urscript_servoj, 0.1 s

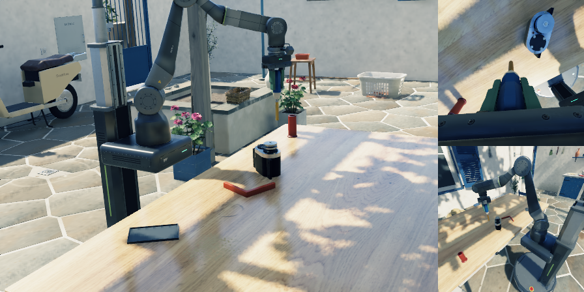R joints -32 30 74 0 76 57, 526 213 1072, 0 -1 -100, -43 -90 1, 30. Torso joints 455. Base. Camera 1388 -1584 1441, -51 81 -29, 85 52 -5
servoj([-0.5588, 0.5224, 1.2991, -0.0062, 1.3266, 1.0015])
rq_move(186)
set_torso([0.455])
set_base([0.000, 0.000, 0.0000])

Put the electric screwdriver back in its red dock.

servoj([-0.6483, 0.5491, 1.2534, 0.0029, 1.3445, 1.0809])
rq_move(209)
set_base([0.000, 0.000, 0.0002])
